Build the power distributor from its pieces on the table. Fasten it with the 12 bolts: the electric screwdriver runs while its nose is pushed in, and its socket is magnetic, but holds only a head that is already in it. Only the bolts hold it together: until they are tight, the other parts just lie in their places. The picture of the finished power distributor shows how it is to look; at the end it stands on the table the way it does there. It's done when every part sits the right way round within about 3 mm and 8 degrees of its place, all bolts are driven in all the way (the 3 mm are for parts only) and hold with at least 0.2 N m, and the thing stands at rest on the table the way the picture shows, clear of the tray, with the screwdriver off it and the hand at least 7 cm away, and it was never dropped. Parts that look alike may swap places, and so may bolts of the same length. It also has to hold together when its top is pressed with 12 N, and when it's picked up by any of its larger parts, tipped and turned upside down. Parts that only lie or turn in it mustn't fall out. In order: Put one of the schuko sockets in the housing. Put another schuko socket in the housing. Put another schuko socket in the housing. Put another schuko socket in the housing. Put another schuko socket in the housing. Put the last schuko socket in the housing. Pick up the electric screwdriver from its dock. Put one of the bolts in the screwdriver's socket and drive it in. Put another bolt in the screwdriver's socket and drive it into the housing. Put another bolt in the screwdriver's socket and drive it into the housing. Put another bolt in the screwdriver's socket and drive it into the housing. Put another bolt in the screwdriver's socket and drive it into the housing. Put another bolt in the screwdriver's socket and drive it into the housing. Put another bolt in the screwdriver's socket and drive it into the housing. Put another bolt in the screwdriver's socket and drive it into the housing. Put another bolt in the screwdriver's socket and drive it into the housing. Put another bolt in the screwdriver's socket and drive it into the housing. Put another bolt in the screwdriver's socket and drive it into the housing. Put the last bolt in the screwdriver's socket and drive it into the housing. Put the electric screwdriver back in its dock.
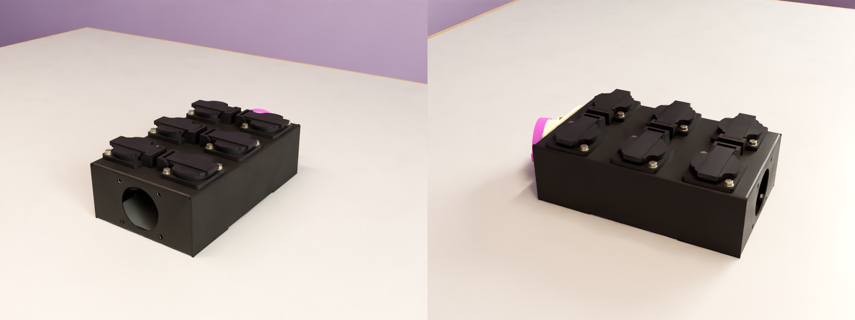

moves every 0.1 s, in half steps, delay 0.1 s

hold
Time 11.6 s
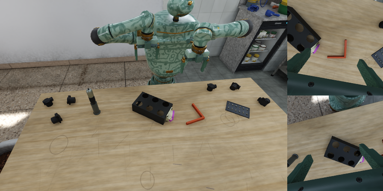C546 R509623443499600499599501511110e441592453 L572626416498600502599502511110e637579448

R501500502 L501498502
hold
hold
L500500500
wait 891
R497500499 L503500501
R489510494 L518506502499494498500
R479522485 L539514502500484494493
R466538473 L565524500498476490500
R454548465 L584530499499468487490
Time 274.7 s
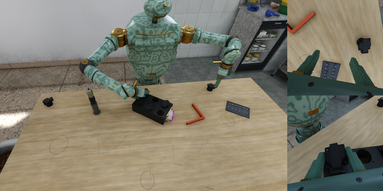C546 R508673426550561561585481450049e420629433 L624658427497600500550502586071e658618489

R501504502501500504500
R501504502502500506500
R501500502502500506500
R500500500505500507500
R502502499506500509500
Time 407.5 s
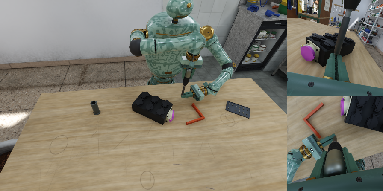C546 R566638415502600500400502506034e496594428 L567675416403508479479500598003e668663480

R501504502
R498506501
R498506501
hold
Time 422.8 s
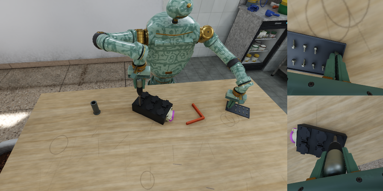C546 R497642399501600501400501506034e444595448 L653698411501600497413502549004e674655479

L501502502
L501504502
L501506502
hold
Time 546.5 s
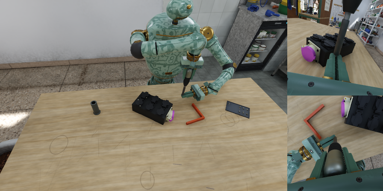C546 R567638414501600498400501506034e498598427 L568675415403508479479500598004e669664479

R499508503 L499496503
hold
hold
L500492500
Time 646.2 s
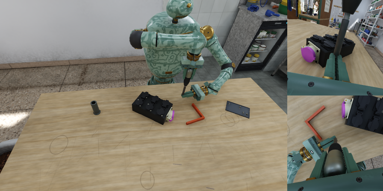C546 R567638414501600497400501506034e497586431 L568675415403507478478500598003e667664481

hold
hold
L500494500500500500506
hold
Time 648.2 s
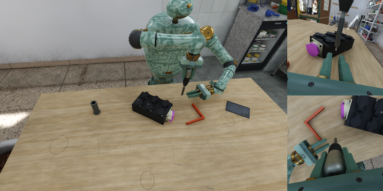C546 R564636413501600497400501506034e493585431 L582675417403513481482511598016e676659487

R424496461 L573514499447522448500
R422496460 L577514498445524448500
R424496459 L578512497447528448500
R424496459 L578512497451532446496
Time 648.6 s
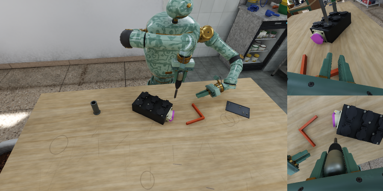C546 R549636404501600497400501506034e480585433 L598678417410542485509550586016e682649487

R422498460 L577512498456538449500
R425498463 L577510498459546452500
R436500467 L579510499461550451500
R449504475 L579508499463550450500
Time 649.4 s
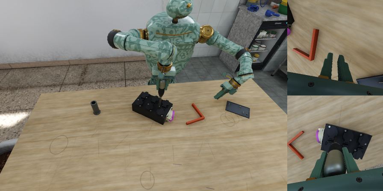C546 R527640393501600497400501506034e467588436 L631682415452588496586548519015e685638485

R499508503 L565504500492552462500
L565504500492552462497
L565504500492552464500
R501496502 L562504499495550465500
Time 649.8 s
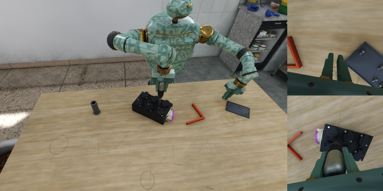C546 R526642393501600497400501506034e467589435 L645683415477597503595523481010e685636482

L553514498497542471500
L540524499498534477500
L526534500498522484500
L513538501497510493500
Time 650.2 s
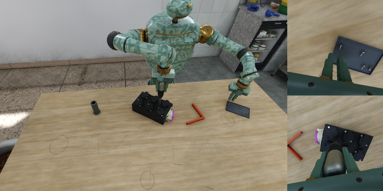C546 R527642393501600497400501506034e467589435 L655686414497600504589505454010e684637481

L504538500499504496500
L501532502
L499520503
hold
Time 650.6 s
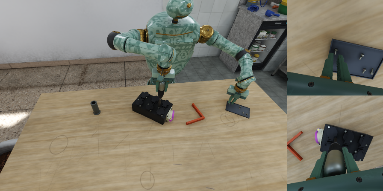C546 R527642393501600497400501506034e467589435 L656694415500600504587502451010e683640482

hold
hold
hold
hold
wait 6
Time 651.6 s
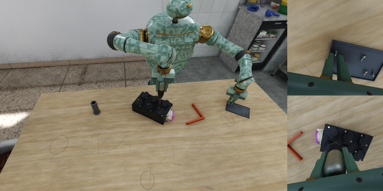C546 R527642393501600497400501506034e467589435 L656694415500600504587502451010e683640482

L500502500
L499504498
L499508498
L500512500
L501514502
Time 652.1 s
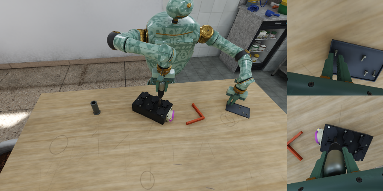C546 R527642393501600497400501506034e467589435 L656696414500600504587502451010e683641482

L501512502
L499512503
L499512503
hold
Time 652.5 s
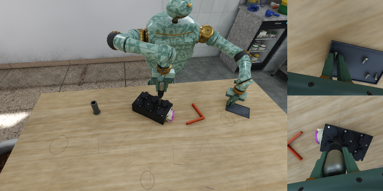C546 R526642393501600497400501506034e467589435 L656698414500600503587502451010e683642482

L501508502
hold
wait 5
L499506503500498500497
L499504503500498500506
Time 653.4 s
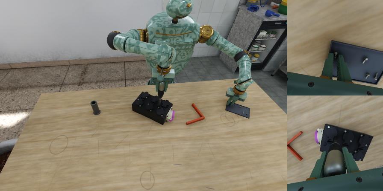C546 R526642393501600497400501506034e467589435 L656698414499600504587503451007e683642482

L504502499
L504502499
hold
L504500499
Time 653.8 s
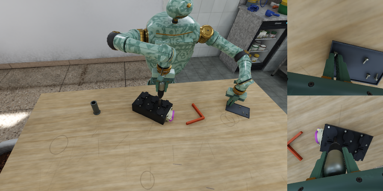C546 R527642393501600497400501506034e467589435 L656697414499600504588503452006e683642482

hold
hold
L503502501499500498504
L503504501499500498504
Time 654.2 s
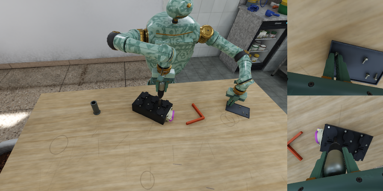C546 R527642393501600497400501506034e467589435 L656697414499600504588503452008e683641482

L501506502500500500497
hold
hold
L504504500499500498500
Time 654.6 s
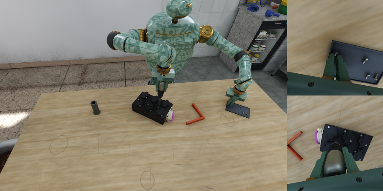C546 R526642393501600497400501506034e467589435 L656697414499600504587503452006e683642482

hold
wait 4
Le504488499
L504504500499500498503
hold
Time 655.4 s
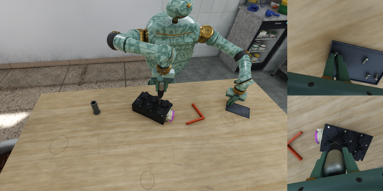C546 R526642393501600497400501506034e467589435 L656697414499600503587503452006e683640482

hold
hold
hold
hold
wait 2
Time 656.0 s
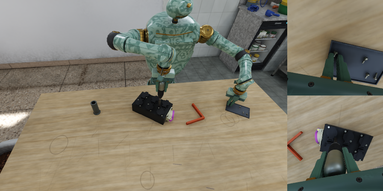C546 R526642393501600497400501506034e467589435 L656697414499600503587502452008e683640482

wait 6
L501500502
L501496502
L501494502
L500490500500500500505
L500488500
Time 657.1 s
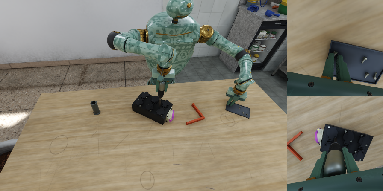C546 R527642393501600497400501506034e467589435 L656696414499600503587502452013e683639482

L500490500500500500497
hold
L501498502
hold
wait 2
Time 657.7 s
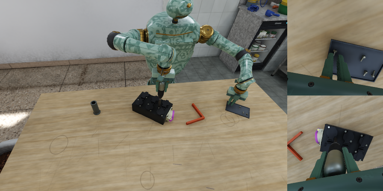C546 R527642393501600497400501506034e467589435 L656695414499600503587502452010e683639482

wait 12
L497500503
L495504504499500498500
L495506504
L499508503
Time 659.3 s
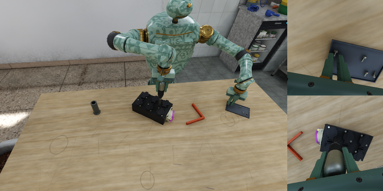C546 R527642393501600497400501506034e467589435 L656696414500600503587502452010e683639482

L501510502
L501510502
L498510501
hold
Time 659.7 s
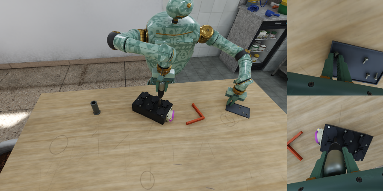C546 R527642393501600497400501506034e467589435 L656697414500600503587501451010e683640482

L498508501
L500506500
hold
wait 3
L498506501
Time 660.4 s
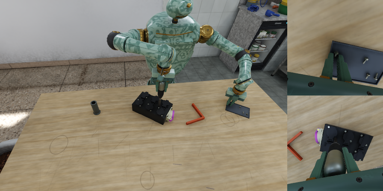C546 R527642393501600497400501506034e467589435 L656697414500600503587502451010e683640482

hold
L498504501500500500497
L498502501
L504500499
L506500498
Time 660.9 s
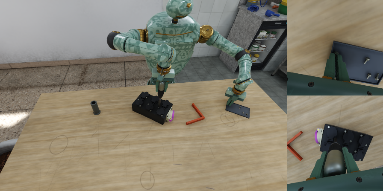C546 R526642393501600497400501506034e467589435 L655697415500600504587502451004e683640482

L507500497
L507500497
L506502498
L502500499
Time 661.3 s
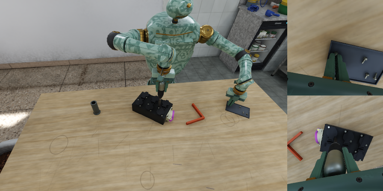C546 R527642393501600497400501506034e467589435 L656698414500600504587502452004e683640482

hold
L498502501
L499506503
L501508502
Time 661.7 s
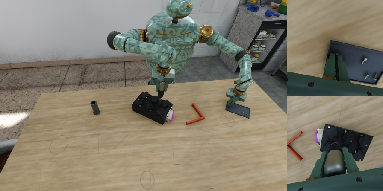C546 R527642393501600497400501506034e467589435 L656698414500600503587502451004e683640482

L501506502
hold
L501504502500500500500
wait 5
L501504502500500500497
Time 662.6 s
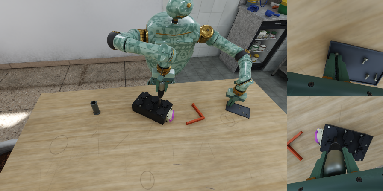C546 R527642393501600497400501506034e467589435 L656698414500600503587502451004e683640482

hold
hold
hold
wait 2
L501504502500500500506
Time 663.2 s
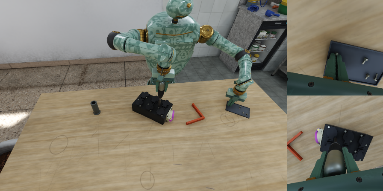C546 R527642393501600497400501506034e467589435 L656698414499600503587502452002e683640482

hold
hold
hold
hold
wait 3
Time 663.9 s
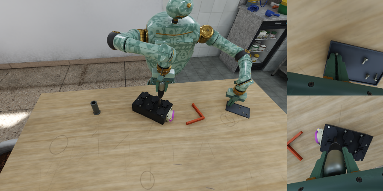C546 R527642393501600497400501506034e467589435 L656698414499600503587502452002e683640482

hold
hold
hold
hold
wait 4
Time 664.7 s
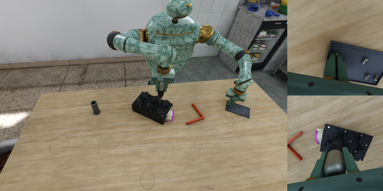C546 R527642393501600497400501506034e467589435 L656698414499600503587502452002e683640482

hold
hold
hold
hold
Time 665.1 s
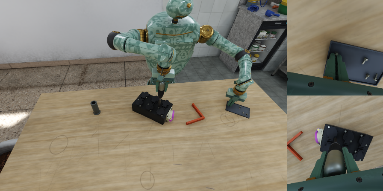C546 R527642393501600497400501506034e467589435 L656698414499600503587502452002e683640482

hold
hold
hold
hold
